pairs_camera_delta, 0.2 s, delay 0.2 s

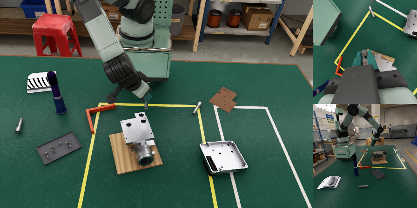R -41 -29 962, 29 33 90, 72 55 -43, 19. Camera 869, 5 -72 -70

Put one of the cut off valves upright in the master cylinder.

position x=-20 y=+14 z=+7 rotation rx=-3.3 ry=-1.9 rz=-6.1 grip=-9
